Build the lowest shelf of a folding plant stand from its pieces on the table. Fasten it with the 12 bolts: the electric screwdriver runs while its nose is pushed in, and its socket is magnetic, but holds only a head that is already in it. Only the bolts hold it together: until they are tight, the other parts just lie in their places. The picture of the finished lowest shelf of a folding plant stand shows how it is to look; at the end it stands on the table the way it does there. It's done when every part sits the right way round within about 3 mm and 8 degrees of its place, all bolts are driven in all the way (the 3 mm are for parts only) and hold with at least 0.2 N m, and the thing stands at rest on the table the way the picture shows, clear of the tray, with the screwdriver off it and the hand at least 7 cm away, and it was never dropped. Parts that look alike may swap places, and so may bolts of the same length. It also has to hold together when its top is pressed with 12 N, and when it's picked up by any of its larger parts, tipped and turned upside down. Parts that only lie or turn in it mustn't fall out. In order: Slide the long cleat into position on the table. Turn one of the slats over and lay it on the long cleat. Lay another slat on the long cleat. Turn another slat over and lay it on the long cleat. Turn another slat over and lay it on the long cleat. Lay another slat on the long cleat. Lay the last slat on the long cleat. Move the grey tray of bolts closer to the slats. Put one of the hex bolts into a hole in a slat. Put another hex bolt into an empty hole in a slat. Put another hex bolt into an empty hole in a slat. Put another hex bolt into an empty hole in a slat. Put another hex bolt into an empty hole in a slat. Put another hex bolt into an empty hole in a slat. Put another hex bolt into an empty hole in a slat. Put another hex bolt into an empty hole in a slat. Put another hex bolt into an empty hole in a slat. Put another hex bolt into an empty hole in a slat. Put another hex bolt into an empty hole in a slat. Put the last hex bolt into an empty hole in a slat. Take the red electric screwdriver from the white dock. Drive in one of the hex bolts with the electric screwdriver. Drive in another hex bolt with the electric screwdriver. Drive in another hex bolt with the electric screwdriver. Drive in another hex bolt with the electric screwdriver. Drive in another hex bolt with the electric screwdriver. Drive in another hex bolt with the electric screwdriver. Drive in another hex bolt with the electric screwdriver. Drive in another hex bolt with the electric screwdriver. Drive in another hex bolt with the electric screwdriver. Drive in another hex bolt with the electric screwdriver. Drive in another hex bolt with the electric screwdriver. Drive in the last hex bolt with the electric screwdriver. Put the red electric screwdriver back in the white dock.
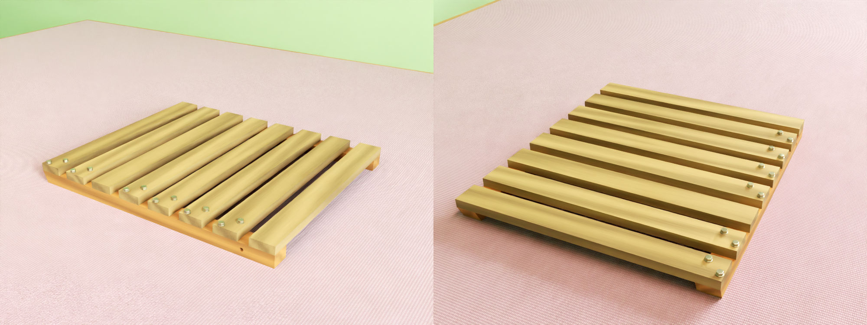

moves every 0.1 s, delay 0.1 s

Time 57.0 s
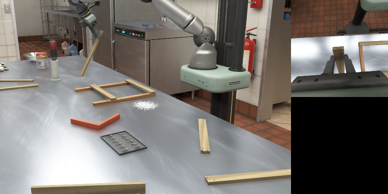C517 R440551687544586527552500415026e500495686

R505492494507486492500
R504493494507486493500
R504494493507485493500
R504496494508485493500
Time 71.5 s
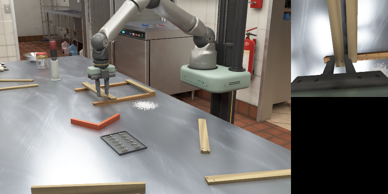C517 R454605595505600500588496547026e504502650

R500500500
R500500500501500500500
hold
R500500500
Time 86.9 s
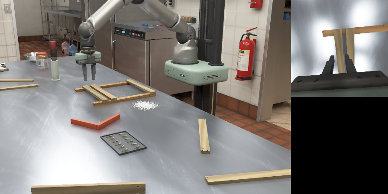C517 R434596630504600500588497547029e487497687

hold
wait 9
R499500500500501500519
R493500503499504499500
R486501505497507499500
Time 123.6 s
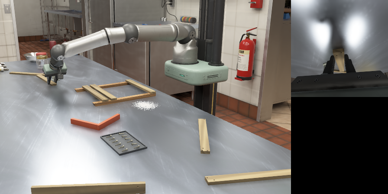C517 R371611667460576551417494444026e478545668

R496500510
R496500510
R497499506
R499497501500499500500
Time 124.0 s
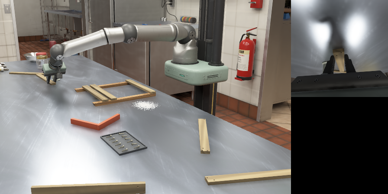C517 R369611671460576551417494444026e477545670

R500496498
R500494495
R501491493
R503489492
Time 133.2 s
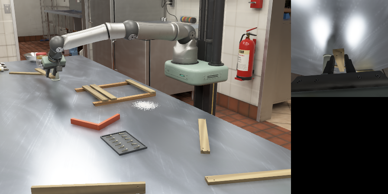C517 R371600664460576551418494443026e478541668

R514483478500501500500
R522490466
R526497459501501500500
R529501456501501500500
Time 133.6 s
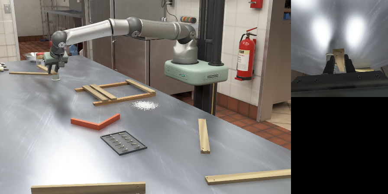C517 R378594653460576551417494444026e482537664

R530502457500501500500
R532502459500501500500
R532504460500501500500
R535503462500501500500
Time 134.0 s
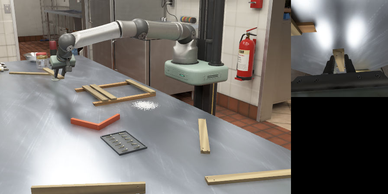C517 R391595634461576552416494445026e490538655

R538501464500501500500
R540500467500501500500
R541502470500501500500e529495480
R543502473500502500500
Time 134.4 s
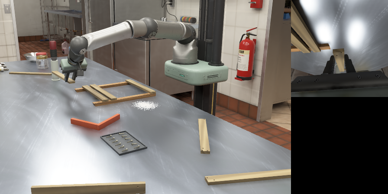C517 R408596619462576552416494447026e500536646

R545502476
R547502480
R549503482500501499500
R550502484
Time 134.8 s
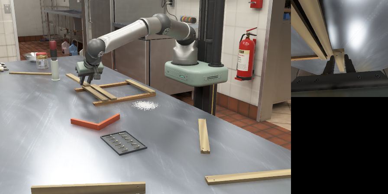C517 R429597609462576553415494448026e516531638

R551502487501501500500e541486488
R552501489501501500500
R550501490500502500500
R544502493
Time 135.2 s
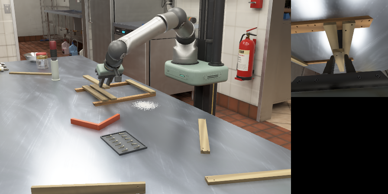C517 R451598603463576554414494449026e534524634

R535503495
R523507497
R513511498
R506514500
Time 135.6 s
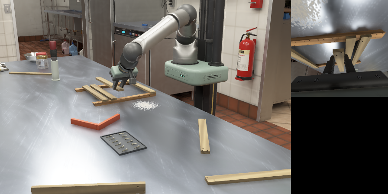C517 R465600601464576554413494450026e545520633

R502514500
R500510500
hold
hold
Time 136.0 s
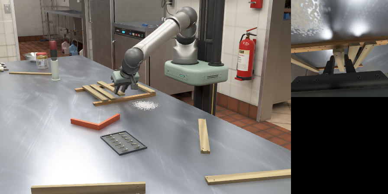C517 R466605601464576554413494450026e546523632

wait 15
R500501500
R500502500
R500504500
R500505500500501500500
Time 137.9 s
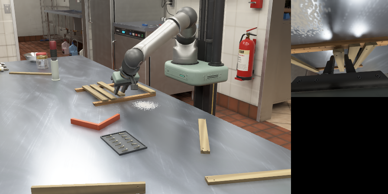C517 R466606601464576554413494450026e545523632

R500504500
R500503500
R500503500
R500503499
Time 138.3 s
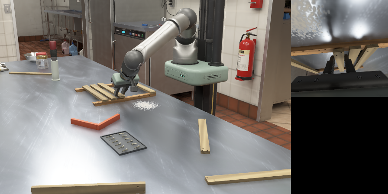C517 R466608601465576554413494451026e545525631

R500503499500500499500
hold
R501502500
hold
hold
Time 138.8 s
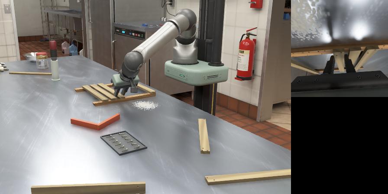C517 R466609601465576554413495451026e545525631

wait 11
R500502500500500500515
hold
R499501500499500500487
hold
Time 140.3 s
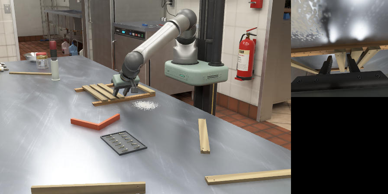C517 R466609601465576554413495451041e545526631

hold
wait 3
R500498500
R500492500500500500505
R501484500
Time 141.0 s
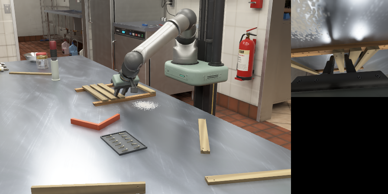C517 R466609601465577554413495451027e545525631

R501477500500500500497
R501475500
R500477500
R499482499
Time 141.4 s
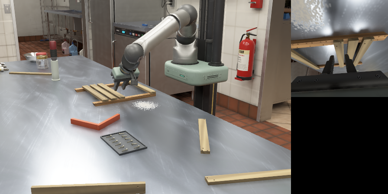C517 R466600601465577554413495451029e546520633

R499491499
hold
hold
hold
R500500500
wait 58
R500499500500500500519
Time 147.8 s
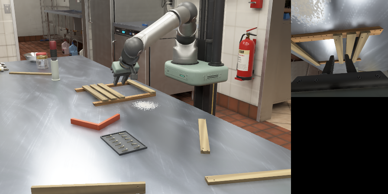C517 R466595601465577554413495451029e546518634

R499493502
R499485505
R497487519500498500500
R494496535500495499500
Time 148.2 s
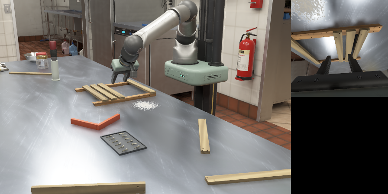C517 R466592602465577554413494451048e546515634

R492502547499494499500e515471512
R491504551499493499500
R490504553499493500500
R487504553499493500500
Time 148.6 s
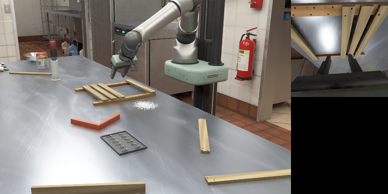C517 R463592620461578550418495443048e552503640

R487504552499493499500
R487503551500493499500
R485503550500494499500
R483503549499493499500
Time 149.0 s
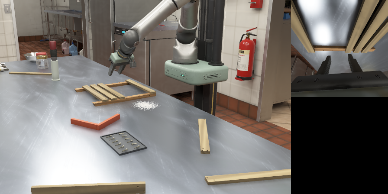C517 R457593644457578544424495435048e551493647

R480503548499493499500
R478503547499493499500
R475504546499492499500
R474503546499492499500
